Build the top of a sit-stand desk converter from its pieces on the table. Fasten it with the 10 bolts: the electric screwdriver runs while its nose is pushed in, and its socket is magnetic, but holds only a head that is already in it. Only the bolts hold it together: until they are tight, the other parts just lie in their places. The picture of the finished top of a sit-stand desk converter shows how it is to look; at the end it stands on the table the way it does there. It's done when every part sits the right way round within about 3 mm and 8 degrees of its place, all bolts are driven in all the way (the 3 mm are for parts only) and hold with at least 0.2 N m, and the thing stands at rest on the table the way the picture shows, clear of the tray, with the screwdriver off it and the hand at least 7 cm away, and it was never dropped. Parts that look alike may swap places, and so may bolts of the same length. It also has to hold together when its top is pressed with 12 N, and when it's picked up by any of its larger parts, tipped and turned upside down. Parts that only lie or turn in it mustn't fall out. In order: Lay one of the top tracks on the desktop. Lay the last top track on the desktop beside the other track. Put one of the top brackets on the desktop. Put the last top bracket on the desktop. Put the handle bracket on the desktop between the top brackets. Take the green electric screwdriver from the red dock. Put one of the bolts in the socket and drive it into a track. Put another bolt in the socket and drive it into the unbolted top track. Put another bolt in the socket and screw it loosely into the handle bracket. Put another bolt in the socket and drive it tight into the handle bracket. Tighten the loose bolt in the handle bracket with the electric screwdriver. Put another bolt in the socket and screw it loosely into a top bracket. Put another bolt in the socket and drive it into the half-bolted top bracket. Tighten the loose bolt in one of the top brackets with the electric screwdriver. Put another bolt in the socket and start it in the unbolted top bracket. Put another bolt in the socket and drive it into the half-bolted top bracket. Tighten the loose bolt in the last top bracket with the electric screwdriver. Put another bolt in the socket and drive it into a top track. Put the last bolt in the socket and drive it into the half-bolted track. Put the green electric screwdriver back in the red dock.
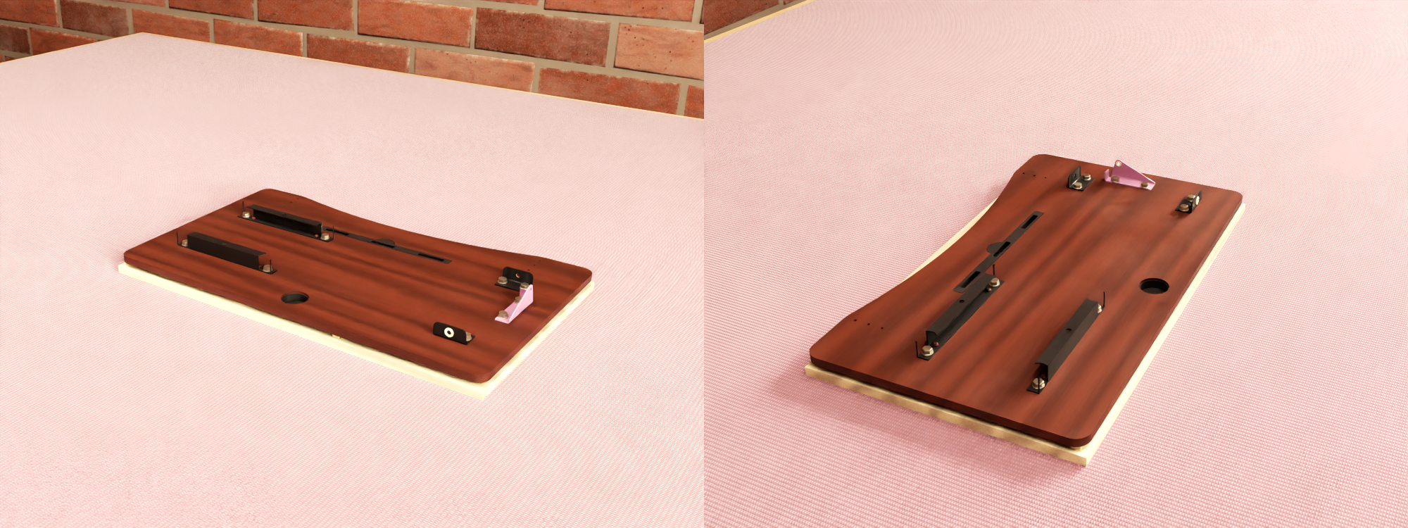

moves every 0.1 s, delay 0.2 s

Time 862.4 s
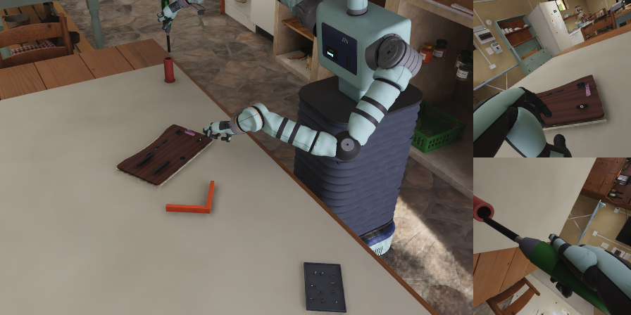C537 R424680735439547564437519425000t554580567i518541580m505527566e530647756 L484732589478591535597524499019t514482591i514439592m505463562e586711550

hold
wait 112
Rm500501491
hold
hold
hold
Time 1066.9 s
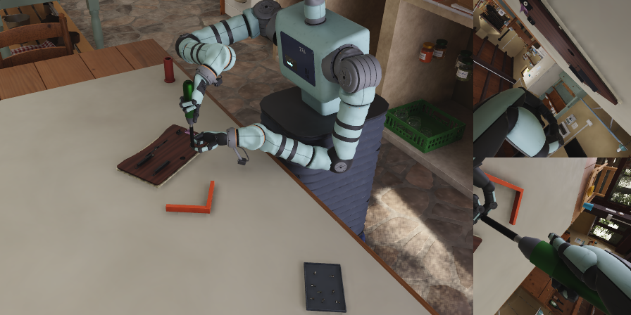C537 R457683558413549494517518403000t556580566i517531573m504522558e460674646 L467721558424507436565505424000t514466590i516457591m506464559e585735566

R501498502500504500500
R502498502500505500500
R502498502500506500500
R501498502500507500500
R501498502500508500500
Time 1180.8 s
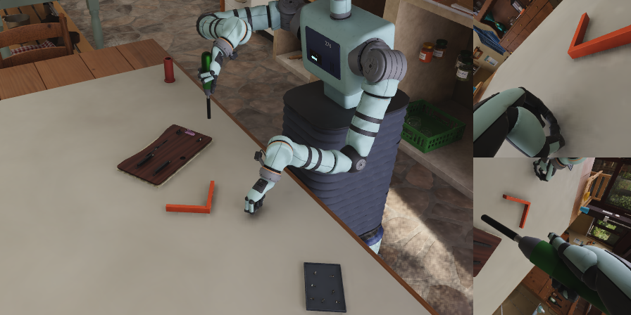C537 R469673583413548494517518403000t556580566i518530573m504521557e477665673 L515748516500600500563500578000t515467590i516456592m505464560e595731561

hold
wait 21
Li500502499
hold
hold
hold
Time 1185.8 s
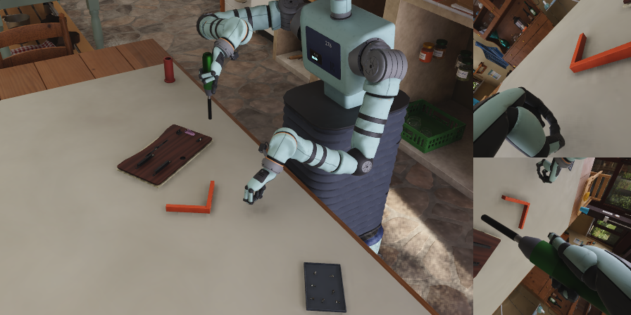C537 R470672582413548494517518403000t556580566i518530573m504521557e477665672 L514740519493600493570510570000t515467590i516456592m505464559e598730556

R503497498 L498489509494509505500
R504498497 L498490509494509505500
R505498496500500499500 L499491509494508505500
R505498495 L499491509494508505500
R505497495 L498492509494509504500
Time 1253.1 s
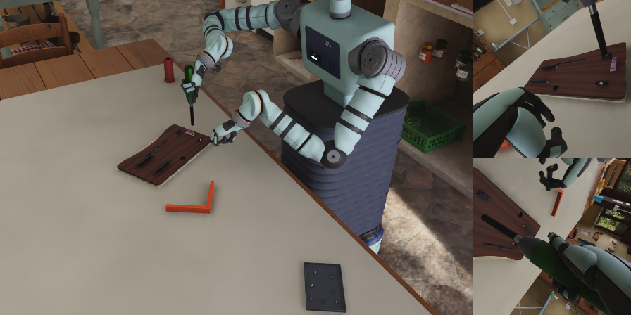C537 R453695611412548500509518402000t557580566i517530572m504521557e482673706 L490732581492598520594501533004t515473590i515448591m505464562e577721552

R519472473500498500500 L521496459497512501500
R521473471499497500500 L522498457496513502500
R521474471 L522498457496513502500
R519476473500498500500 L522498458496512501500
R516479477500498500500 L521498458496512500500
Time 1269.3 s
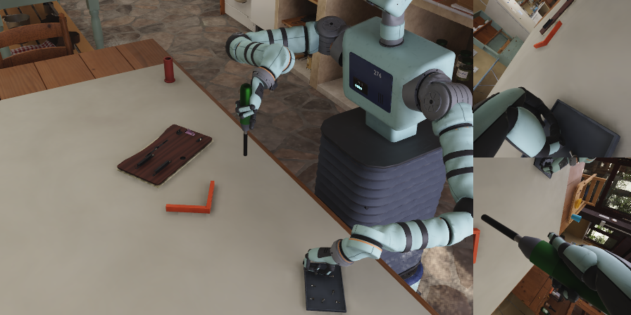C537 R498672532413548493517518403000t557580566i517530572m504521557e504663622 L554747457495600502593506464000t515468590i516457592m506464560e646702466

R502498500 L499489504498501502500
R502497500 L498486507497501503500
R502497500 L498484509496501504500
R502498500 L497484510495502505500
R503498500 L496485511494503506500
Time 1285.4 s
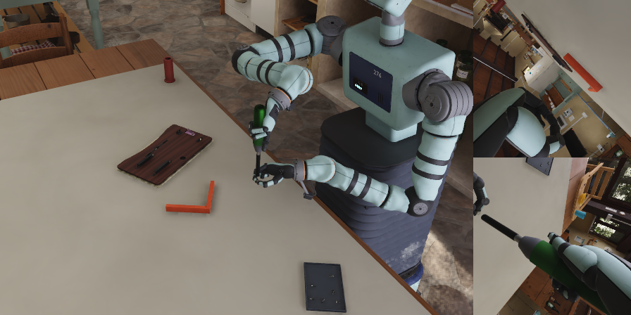C537 R507679518412548502508519402000t557580566i517530572m504521557e510666602 L516721518423507436564505424000t515467590i516457592m506464560e633733513

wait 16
R501500501
R501503501
R501504501
R501503501500500499500
R501502501
R501502501 L501497500
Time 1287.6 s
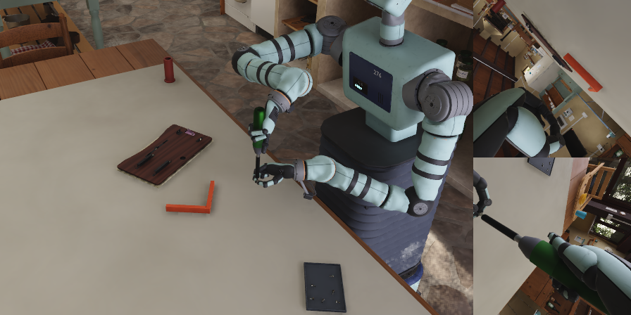C537 R506681518412548502508519402000t557580566i517530572m504521557e510667603 L516721518423507436564505424000t515467590i516457592m506464560e633733513

R501501501
hold
R502499500 L501499501
hold
R502498501 Lt499499499
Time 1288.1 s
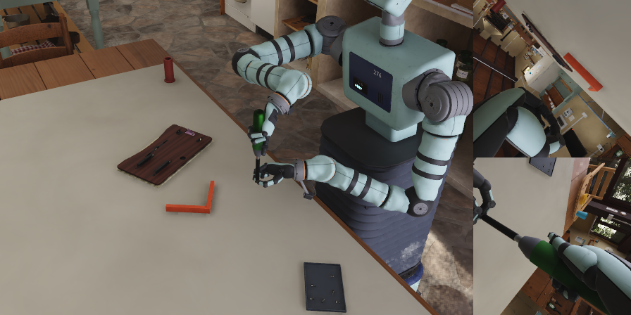C537 R506682518412548502508519402000t557580566i517530572m504521557e510668603 L516721517423507436564505424000t515467590i516457592m506464560e633733513

hold
R502498502
Lt500499500
R502498502500501500500
R502498502500502500500
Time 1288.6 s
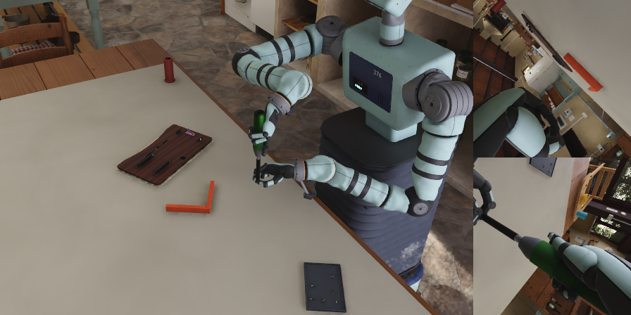C537 R507683518412548502508519402000t557580566i517530572m504521557e510668603 L516721518423507436564505424000t514467590i516457592m506464560e633733513

R502498502500504499500
R501498502500505499500
R502499502500506500500
R502499502500508500500
R501498502500508500500
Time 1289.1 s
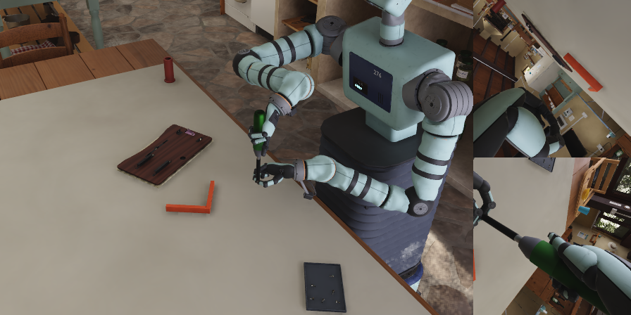C537 R507683519413548508502518402000t557580566i517530572m504521557e510668601 L516721518423507436564505424000t515467590i516457592m506464560e633733513

R501498503500508500500
R501498503500508500500
R502498502500507500500
R502498502500506500500
R502499503500506500500
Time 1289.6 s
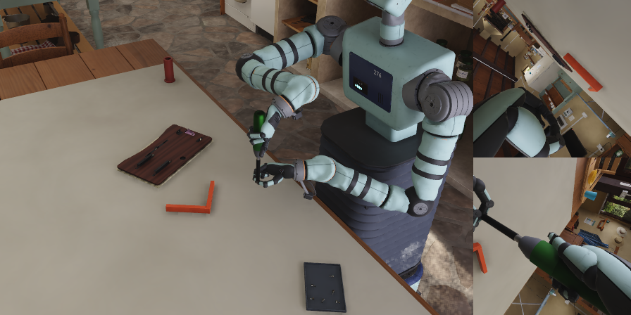C537 R507683520415548521487519403000t557580566i517530572m504521557e513669597 L516721518423507436564505424000t515467591i516457592m506464560e633733513

R501499503500505499500
R501498502500504499500
R502498501500502500500
R502499501
hold
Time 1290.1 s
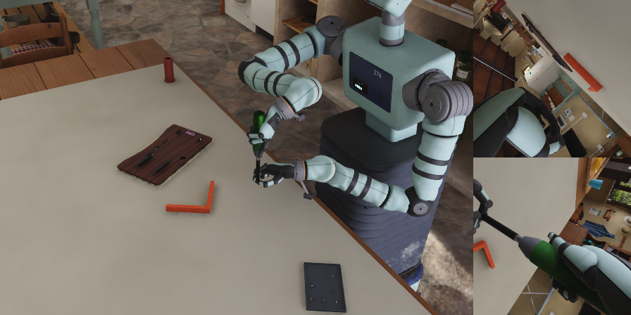C537 R507683521417548529478519404000t557580566i517530572m504521557e515671594 L516721518423507436564505424000t515468591i516457592m506464560e633733513

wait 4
R501497501
hold
R501496501
hold
R501495502
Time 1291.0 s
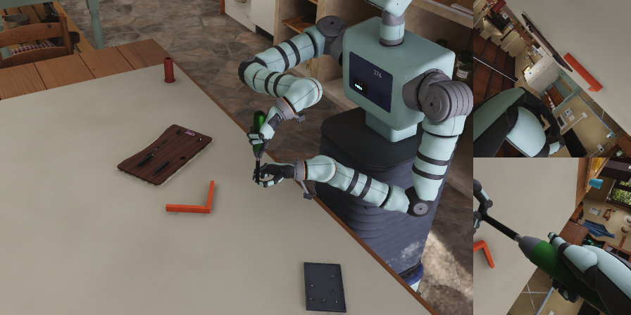C537 R507683521417548529478519404000t557580566i517530572m504521557e515671593 L516721518423507436564505424000t515468591i516457592m506464560e633733513

R501493502
R501491501500500499500
R501491501
R502492502
R502493502
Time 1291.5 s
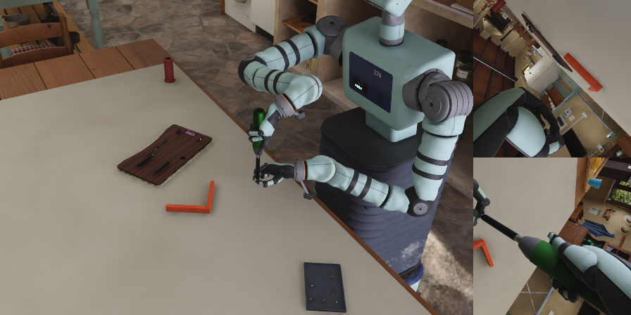C537 R507681521417548529478519404000t557580566i517530572m504521557e515670593 L516721518423507436564505424000t514467590i516458591m506464560e633733513

R501493501
R501494501
R501496501
R501497501
hold
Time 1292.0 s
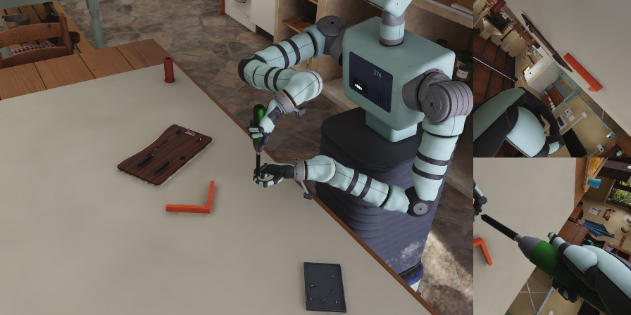C537 R507679521417548529478519404000t557580566i517530572m504521557e515669593 L516721517423507436564505424000t514467590i516458591m506464560e633733513

hold
hold
hold
hold
hold
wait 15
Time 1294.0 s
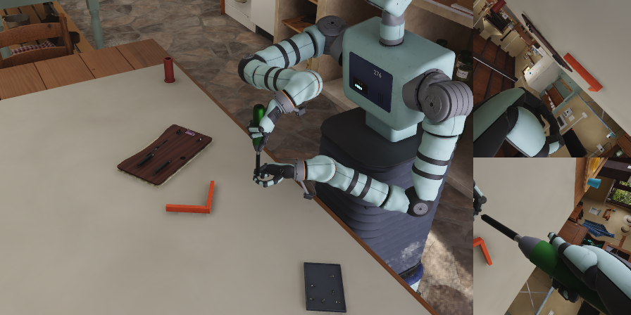C537 R507679521417548529478519404000t557580566i517530572m504521557e514668593 L516721517423507436564505424000t514467590i516458591m506464560e633733513

hold
hold
hold
hold
hold
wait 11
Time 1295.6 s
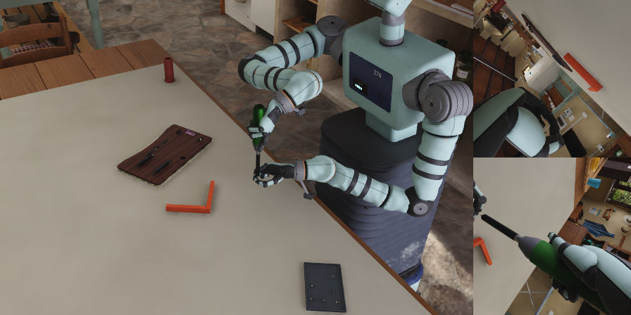C537 R507679521417548529478519404000t557580566i517530572m504521557e514668593 L516721517423507436564505424000t514467590i516458591m506464560e633733513

hold
hold
hold
hold
hold
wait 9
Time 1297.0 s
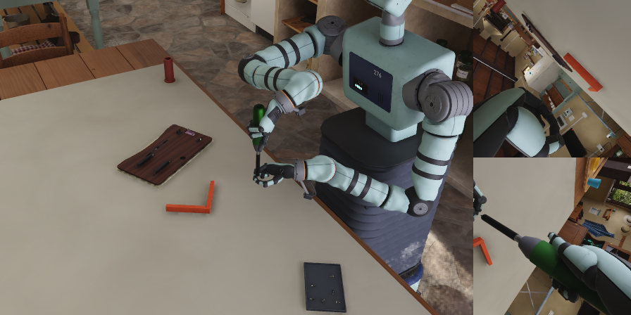C537 R507679521417548529478519404000t557580566i517530572m504521557e514668593 L516721517423507436564505424000t514467590i516458591m506464560e633733513

hold
hold
hold
hold
hold
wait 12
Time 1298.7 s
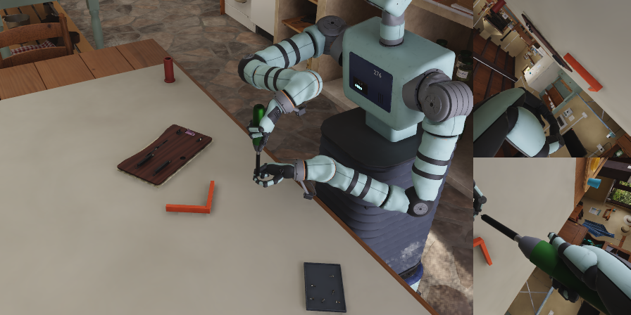C537 R507679521417548529478519404000t557580566i517530572m504521557e514668593 L516721517423507436564505424000t514467590i516458591m506464560e633733513

hold
hold
hold
hold
hold
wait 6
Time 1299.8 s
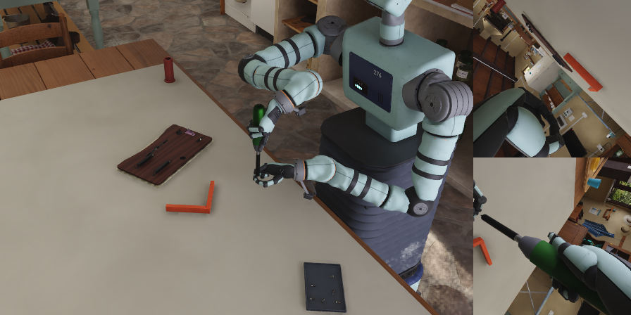C537 R507679521417548529478519404000t557580566i517530572m504521557e514668593 L516721517423507436564505424000t514467590i516458591m506464560e633733513

hold
hold
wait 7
L502498501
L507497502t501501499i500498500
R501497502499500500500 L513495502t500504500i499494501m500500502
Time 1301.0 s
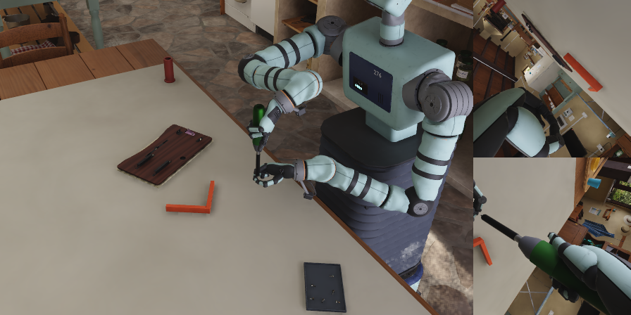C537 R507679521417548529478519404000t557580566i517530572m504521557e514668593 L516721517423507436564505424000t514467590i516458591m506464560e633733513

L518493498502500500500t500506500i499491501
R500497503 L520492493505500499500
R499497504500499500500 L515492484508500498500m500500501
R498497506 L508492474511500498500
R495497508500498499500 L498494465515500498500
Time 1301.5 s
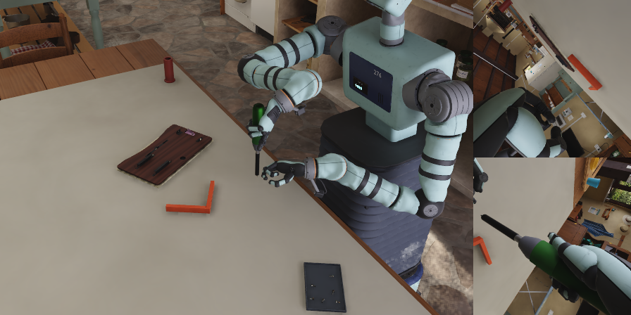C537 R506678522417548528478518404000t557580566i517530572m504521557e514668594 L524719515423511437564509424003t515472590i515449592m506464561e640733511

R493498510500498499500 L491495460517500497500
R492498514499498500500 L489495458517500497500
R491498517499497500500 L489495458517500497500
R489500519500496500500 L489494458517499496500
R487502520500496500500 L489494459517499496500
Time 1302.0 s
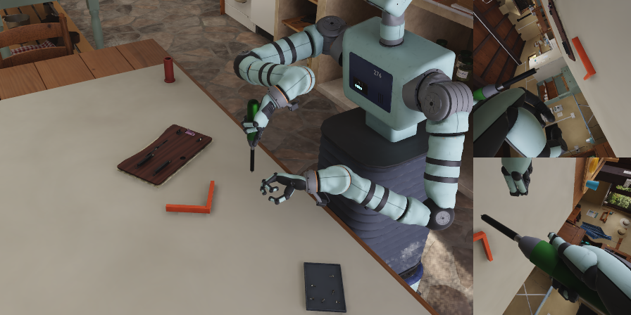C537 R502678527416548524482518403000t557580566i517530572m504521557e511669600 L521717495424533444565528429004t515473590i515449592m506464562e639726493

R486503522500496499500e491499531 L490494460517499496500
R485504524500496499500 L491492462517498496500
R484504525500496499500 L492484469517498496500
R483505526500496500500 L494476477516498495500e488475479
R483506526500496500500 L497468486516497495500
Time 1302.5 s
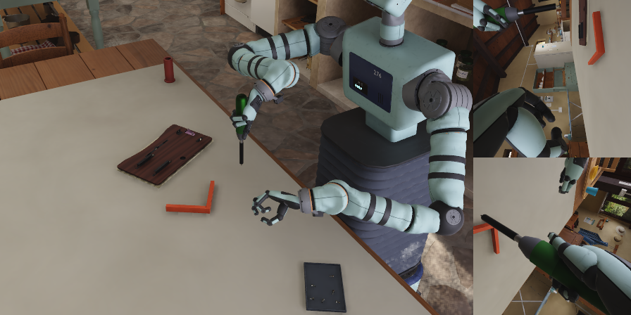C537 R494681538414548517490518402000t557580566i517530572m504521557e506669616 L515715473429556457569544443004t515473590i515449592m506464562e634712474

R483506526500495499500 L498462493516497495500
R484505525500495499500 L499462500516497494500
R485505524500496500500 L499469507516496494500
R486505523500496500500 L498482516516496494500
R486505521500496500500 L497495524516496494500
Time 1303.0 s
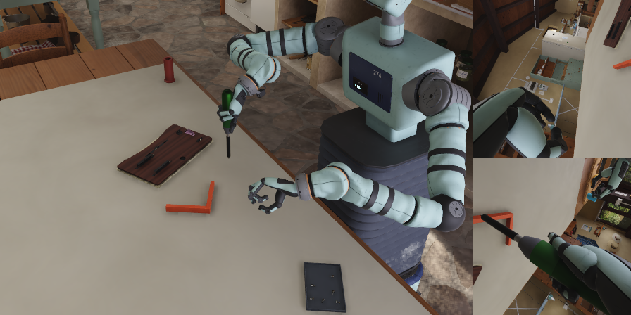C537 R484685551413548510499518402000t557580566i517530572m504521557e505671637 L514698468437574474577552462004t515473590i515449592m506464562e628700465

R488506518500497499500 L496506531516495494500
R490506516499498499500 L496514536516495493500
R492506514500498500500 L496517538516496493500
R493505511500498500500 L496517538515496493500
R495505508500498499500 L496518538515495492500
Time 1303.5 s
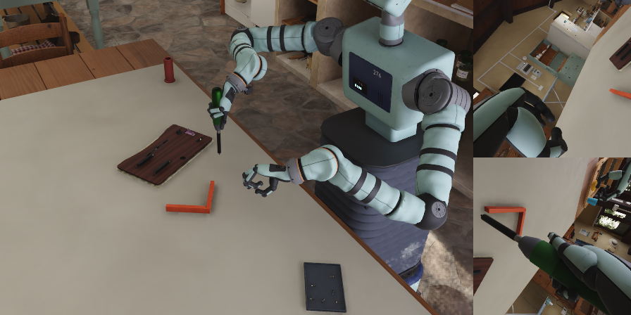C537 R477690561413548504505518402000t557580566i517530572m504521557e508670653 L511700484449586494586550486004t515473590i515449592m506464562e620702469

R497505506 L496517538515495492500
R499503504 L495517538514495491500
R500503502500499500500 L495517537514495491500
R501502501 L495517537514495491500
R502501501 L496518536514495491500
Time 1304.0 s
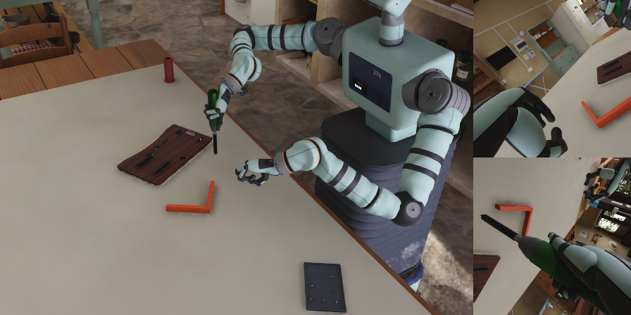C537 R474693565413548502508518402000t557580566i517530572m504521557e510670658 L508711506463592516593536507004t515473590i515449592m506464562e611711480

R502500500 L496518537514495490500
L496518537514495490500
L497518535512495490500
R502498500 L498518532511495491500
L498517526509496493500e493502515
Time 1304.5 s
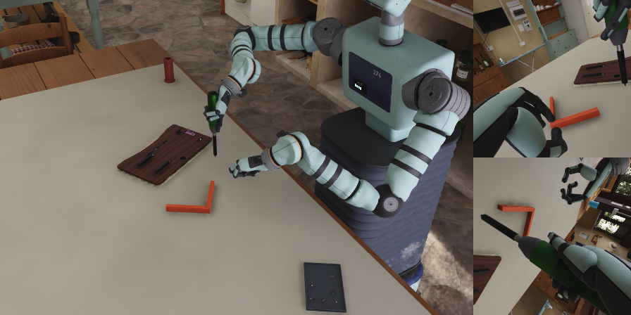C537 R474695565412548502508518402000t557580566i517530572m504521557e511671659 L505722527478590538596514523004t515473590i515449592m506464562e603716494

R502498500 L499515518507498495500e495498504
L500510510504499497500
L501506503
L502502501501500500500
hold
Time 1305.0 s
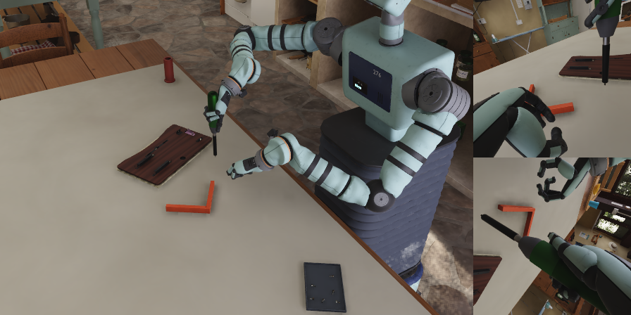C537 R474695565412548502508518402000t557580566i517530572m504521557e511671659 L504730538485587548596500529004t515473590i515449592m506464562e600717500

hold
hold
hold
B500496500
B500487500
B499474500
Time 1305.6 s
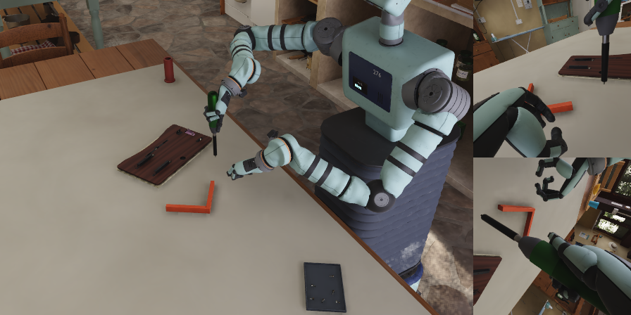C537 R474695565412548502508518402000t557580566i517530572m504521557e511671659 L504731538485586549596500529004t515473590i515449592m506464562e600718501

B499462500
B499452500
B499444500
B498440501
B498440501
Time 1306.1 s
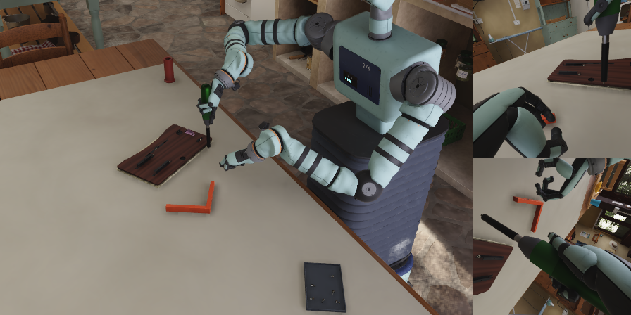C537 R467695579412548502508518402000t557580566i517530572m504521557e503671674 L497731552485586549596500529004t515473590i515449592m506464562e592718515

B499441500
B499446500
B499455500
B499465500
B499477500
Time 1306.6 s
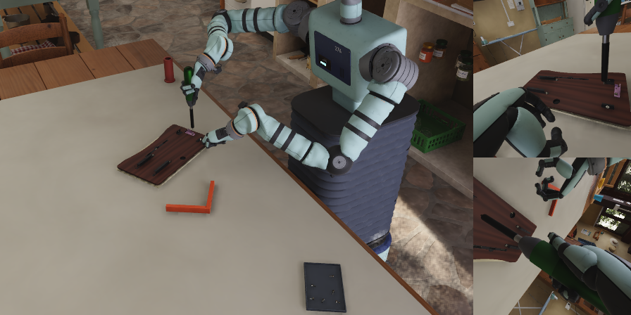C537 R451695608413548501508518402000t557580566i517530572m504521557e488671702 L482731581485586548596500529004t515473590i515449592m506464562e578718544

B500490500
hold
hold
hold
hold
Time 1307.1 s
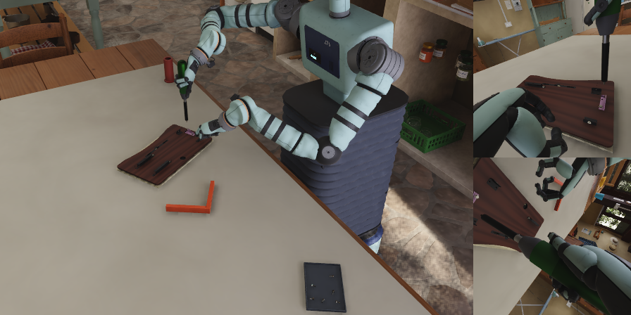C537 R446695617412548501508518402000t557580566i517530572m504521557e483671711 L477731590485586548596500529004t515473590i515449592m506464562e573718553

hold
hold
hold
hold
hold
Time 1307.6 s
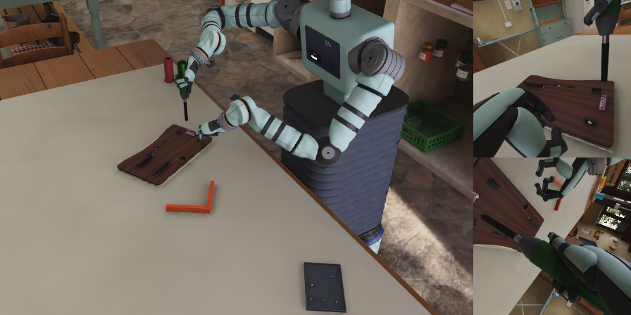C537 R446695617413548501508518402000t557580566i517530572m504521557e483671711 L477731591485586548596500529004t515473590i515449592m506464562e572718553

hold
hold
hold
hold
hold
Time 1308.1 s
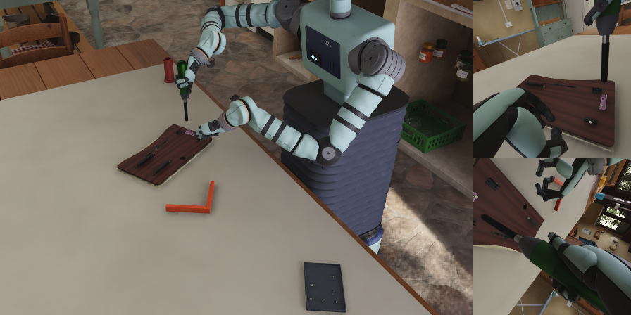C537 R446695617412548501508518402000t557580566i517530572m504521557e483671711 L477731590485586548596500529004t515473590i515449592m506464562e573718553

R502499499 L501501500
R501502499 L501504500
R501504500 L501507499
R501506500 L500509499
R501507499 L500510499
R501507499 L500509500
R501507500 L500506500
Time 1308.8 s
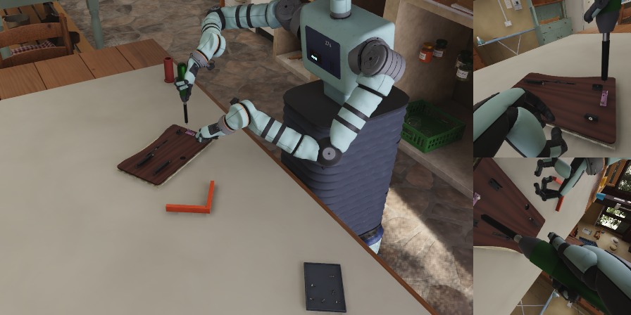C537 R446698617413548501508518402000t557580566i517530572m504521557e483673711 L476734590485586548596500529004t515473590i515449592m506464562e573719554

R501505500 L500503500
R501503500
hold
R502499499
R502498499
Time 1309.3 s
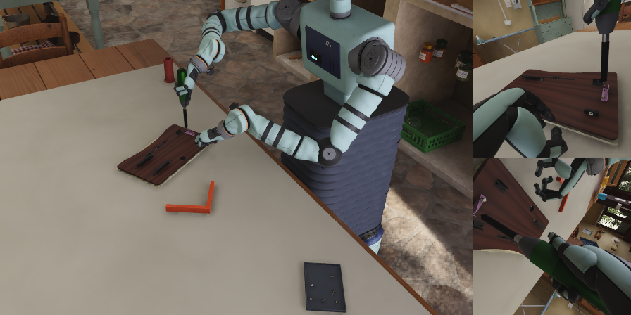C537 R445702617412548502508518402000t557580566i517530572m504521557e484676711 L476738590485586548596500529004t515473590i515449592m506464562e574719554

hold
hold
hold
hold
hold
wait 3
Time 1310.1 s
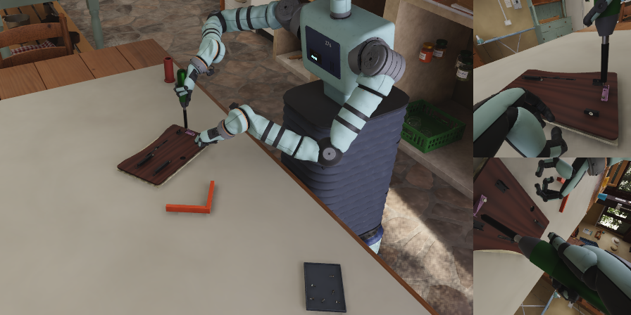C537 R445703617412548501508518402000t557580566i517530572m504521557e484676711 L476738590485586548596500529004t515473590i515449592m506464562e574719554

hold
hold
hold
hold
hold
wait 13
